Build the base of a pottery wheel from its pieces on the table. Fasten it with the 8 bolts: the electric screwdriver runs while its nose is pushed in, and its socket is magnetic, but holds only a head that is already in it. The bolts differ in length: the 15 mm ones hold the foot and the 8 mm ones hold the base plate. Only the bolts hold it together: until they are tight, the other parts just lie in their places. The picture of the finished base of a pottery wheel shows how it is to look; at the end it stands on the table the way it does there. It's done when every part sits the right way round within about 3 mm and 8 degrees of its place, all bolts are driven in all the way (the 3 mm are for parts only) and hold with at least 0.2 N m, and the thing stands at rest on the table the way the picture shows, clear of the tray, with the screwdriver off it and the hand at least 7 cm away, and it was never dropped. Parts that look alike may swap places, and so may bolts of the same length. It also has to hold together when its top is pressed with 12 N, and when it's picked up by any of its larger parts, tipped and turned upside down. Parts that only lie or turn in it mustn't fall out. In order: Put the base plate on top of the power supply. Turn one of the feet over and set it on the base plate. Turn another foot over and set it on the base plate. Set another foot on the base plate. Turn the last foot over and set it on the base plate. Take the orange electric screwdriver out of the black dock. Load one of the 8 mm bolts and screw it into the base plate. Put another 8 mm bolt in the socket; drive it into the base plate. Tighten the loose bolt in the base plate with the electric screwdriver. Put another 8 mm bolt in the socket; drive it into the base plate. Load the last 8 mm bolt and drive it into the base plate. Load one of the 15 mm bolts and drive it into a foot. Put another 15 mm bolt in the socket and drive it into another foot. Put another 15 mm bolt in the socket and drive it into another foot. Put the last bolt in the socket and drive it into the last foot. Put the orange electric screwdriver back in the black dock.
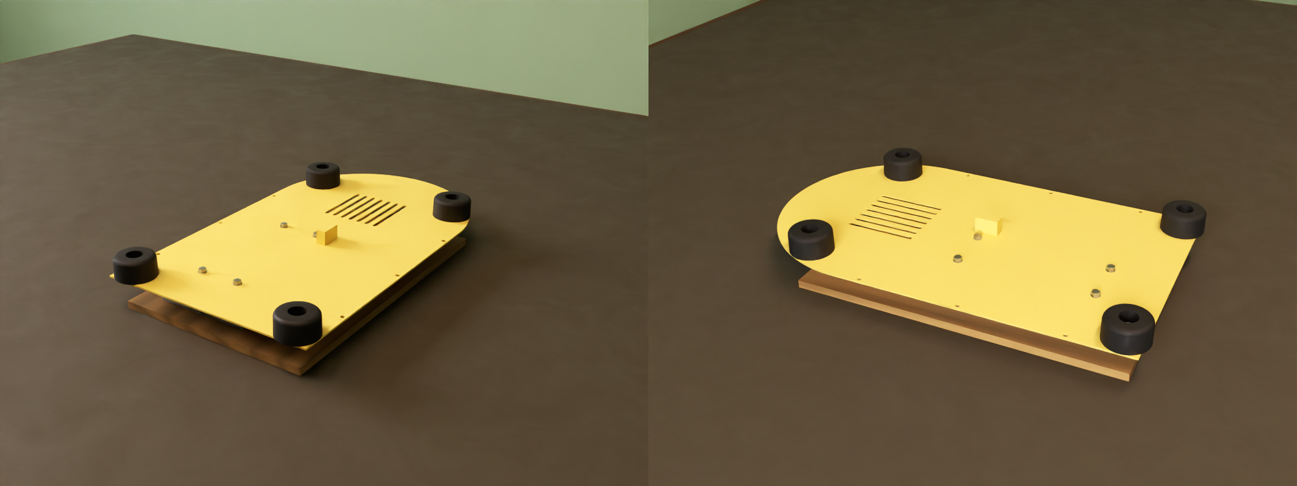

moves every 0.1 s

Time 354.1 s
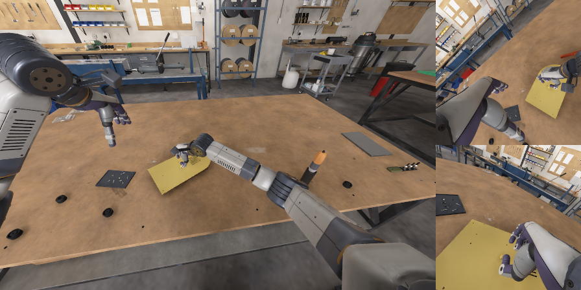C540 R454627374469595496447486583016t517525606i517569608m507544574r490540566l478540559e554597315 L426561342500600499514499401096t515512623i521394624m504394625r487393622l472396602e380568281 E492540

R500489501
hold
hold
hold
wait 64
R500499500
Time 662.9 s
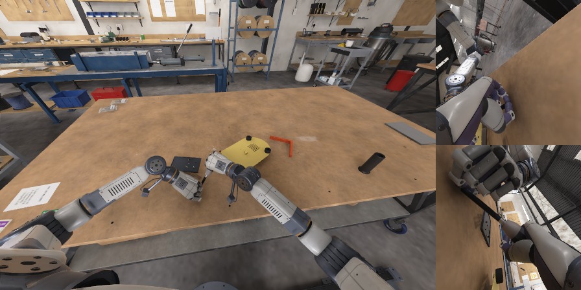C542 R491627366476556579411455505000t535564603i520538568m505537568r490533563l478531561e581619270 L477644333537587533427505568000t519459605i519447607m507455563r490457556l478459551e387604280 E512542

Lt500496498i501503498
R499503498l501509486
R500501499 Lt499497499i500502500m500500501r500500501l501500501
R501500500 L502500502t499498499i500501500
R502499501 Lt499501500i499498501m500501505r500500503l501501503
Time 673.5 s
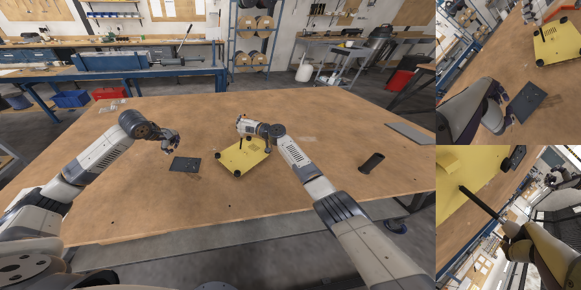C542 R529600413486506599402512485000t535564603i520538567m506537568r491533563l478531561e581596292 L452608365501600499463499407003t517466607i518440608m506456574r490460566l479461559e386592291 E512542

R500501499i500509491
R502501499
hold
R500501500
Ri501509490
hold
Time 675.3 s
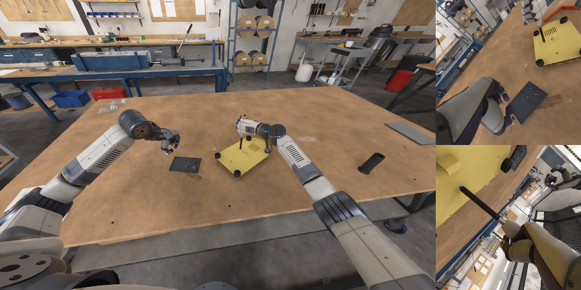C542 R529600413486506599402512485000t535564603i520538568m506537568r491533563l478531561e581597292 L452608365501600499463499407003t517466607i518440608m506456574r490460566l479461559e386592291 E512542

R501506501
R500506501m499509490
hold
hold
Rm500509490
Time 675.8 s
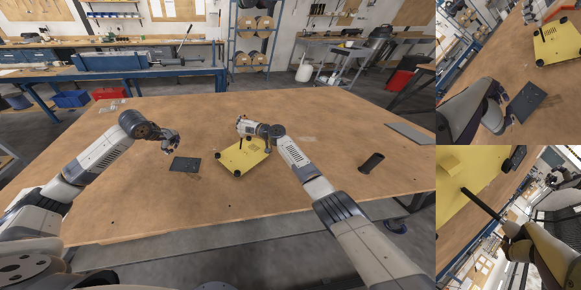C542 R529601414486506599402512485000t535564603i520538567m505537568r491533563l478531561e581596292 L452608365501600499463499407003t517466607i518440608m506456574r490460566l479461559e386592292 E512542

hold
R500501499 L500500501
R500499499r500511489
R500499499l500508487
R500500499
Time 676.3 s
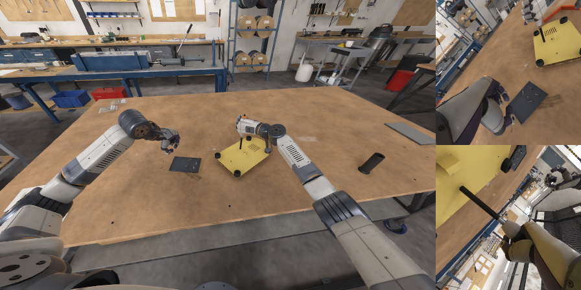C542 R529600413486506599402512485000t535564603i520538568m505537567r491533563l478531561e581596292 L452608365501600499463499407003t517466607i518440608m506456574r490460566l479461559e386592291 E512542

hold
Rr499510489
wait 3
Rr498510489
hold
Rm500509490
hold
hold
R500502501
R500504501l500508486
R500505501
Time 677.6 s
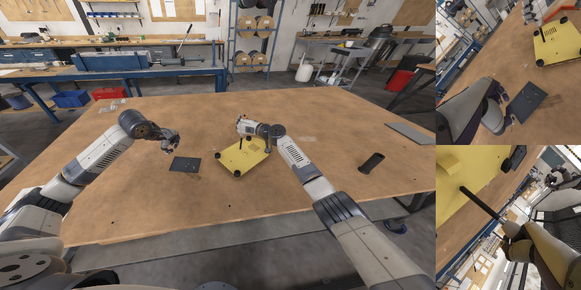C542 R529601413486506599402512485000t535564603i520538567m505537567r491533563l478531561e581597292 L452608365501600499463499407003t517466607i518440608m506456574r490460566l479461559e386592291 E512542

R500505501
R500505501i500509490
R500505501
hold
R501505500i501509490
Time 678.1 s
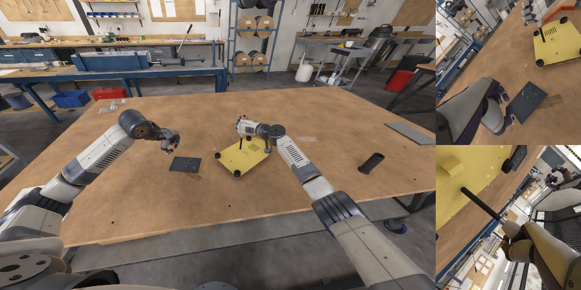C542 R529601414486506599402512485000t535564603i519538568m505537567r490533563l478531561e580597292 L452608365501600499463499407003t517466607i518440608m506456574r490460566l479461559e386592292 E512542

hold
hold
Rr499510489
hold
hold
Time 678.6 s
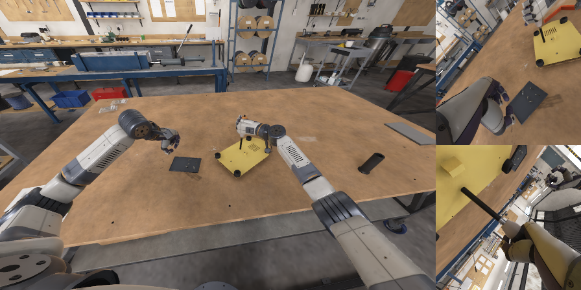C542 R529601414486506599402511485000t535564603i520538568m505537567r491533563l478531561e580597292 L452608365501600499463499407003t517466607i518440608m506456574r490460566l479461559e386592292 E512542

Rl501509486
Ri502509490
hold
hold
Rr500511489
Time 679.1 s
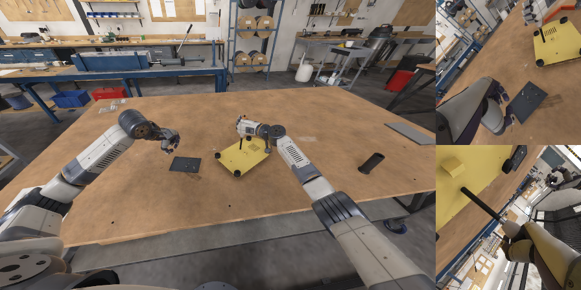C542 R529601413486506599402511485000t535564603i520538567m505537567r491533563l478531561e580597292 L452608365501600499463499407003t517466607i518440608m506456574r490460566l479461559e386592292 E512542

hold
R500504500
R500505501r499510489
R500506501l500508486
hold
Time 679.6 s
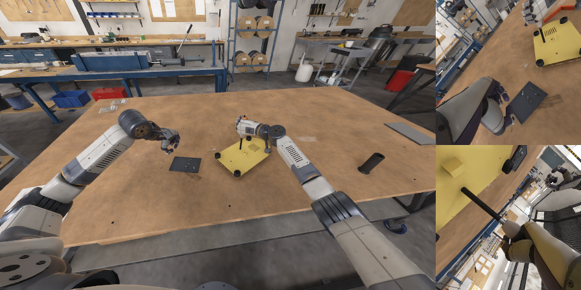C542 R529602414486506599402512485000t535564603i520538568m505537568r491533564l478531561e580597292 L452608365501600499463499407003t517466607i518440608m506456574r490460566l479461559e386592292 E512542

Ri501509490
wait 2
Rr498510489
hold
Re491510497
R500506500
hold
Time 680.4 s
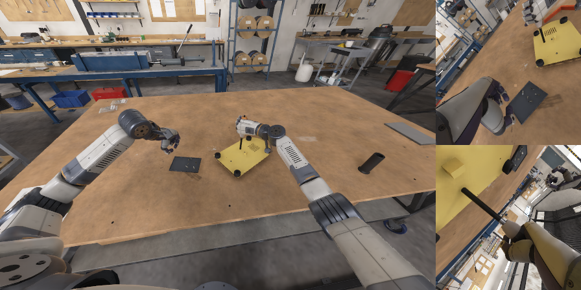C542 R529602414486506599402512485000t535564603i520538568m505537568r490533564l478531561e578598292 L452608365501600499463499407003t517466607i518440608m506456574r490460566l479461559e386592292 E512542

hold
Rr499510488
hold
hold
hold
hold
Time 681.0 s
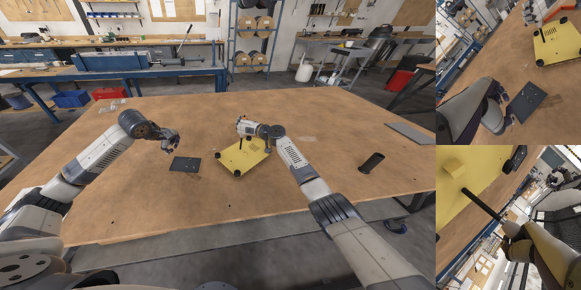C542 R529602414486506599402512485000t535564603i520538568m505537568r491532563l478531561e578598292 L452608365501600499463499407003t517466607i518440608m506456574r490460566l479461559e386592292 E512542

hold
hold
Ri500509489m501509490
hold
hold
hold
hold
Ri501509490m500509490
hold
R500506501
Rr499510489
hold
R500506500i502509490m499509490l500508485
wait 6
Ri501509490
hold
Rm500509491
hold
hold
hold
hold
hold
Rr500511489
hold
hold
hold
hold
Rr499511489
Rm501509490l501509486
hold
Rr498511489
hold
hold
Rm500509490
hold
Rl500508486
Rm499509491
hold
hold
hold
R500505500i500509490 L501503502500502500500
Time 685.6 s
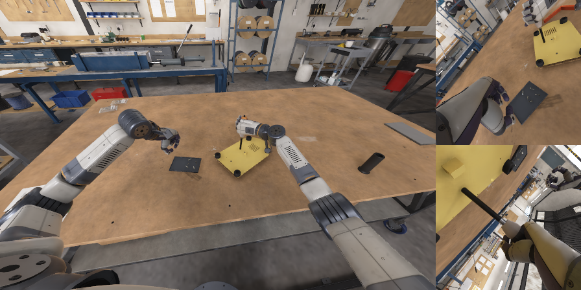C542 R529602414486507599402512485000t535564603i520538567m505537568r491533563l478531561e578598292 L452608365501600499463499407003t517466607i518440608m506456574r490460566l479461559e386592292 E512542

R500503500 L502505503500507500500
R500500500m500509490 L503507504499513500500
R500497500i501509490 L503509505499518499500
R500493500 L504512506499524499500
R500487501 L505514506499527499500
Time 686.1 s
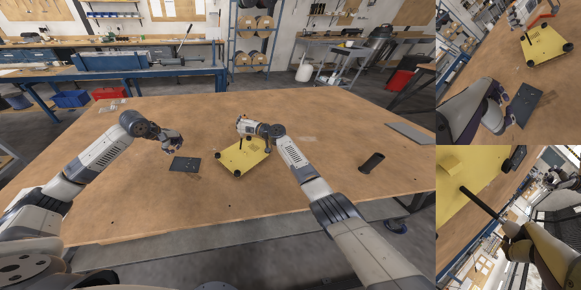C542 R529601413486507599402512485000t535564603i520538567m505537568r491533563l478531561e579598292 L453612366501600498441499419003t517466607i518440608m506456574r490460566l479461559e386592292 E512542

R500478501500500502500 L507514506499529498500
R500471499498500503500 L507514506499529498500t500501500
R497475495493501505500e513486503 L506514506500529498500
R494481491489501509500 L506515506500530499500
R488492484484502513500r499511490 L506514506499530499500
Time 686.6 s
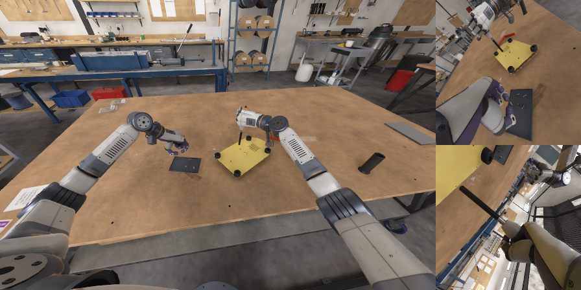C542 R528590412486512598401503486000t535564603i520538567m505537567r491533563l478531561e583594293 L456619369502600496409500458004t517467607i518440608m506456574r490460566l479461559e392594297 E512542

R482502476481502515500e517498494 L506514507499530499500
R477510470479502516500i502509490 L506514507499529498500
R475517467479502516500 L507514506499529498500
R475522466479502516500 L507514506500529499500
R477523469480502515500 L506514507500530499500i500500499
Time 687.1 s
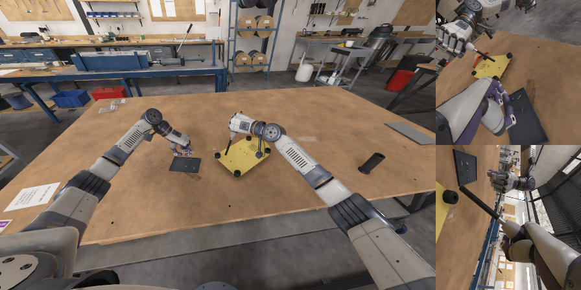C542 R517597397483540590404473494000t535564603i520538567m505537567r491533564l478531561e590596288 L459626372503600493400503508004t517467607i518440608m506456574r490460566l479461559e404594308 E512542

R482522474482502514500r499510489 L506515507499530499500
R487520481485502512500i501509490 L506514506499529499500
R493516488489501509500 L505512505500525500500
R496510494493500506500 L504509505500521500500
R499505497 L503507504500515500500
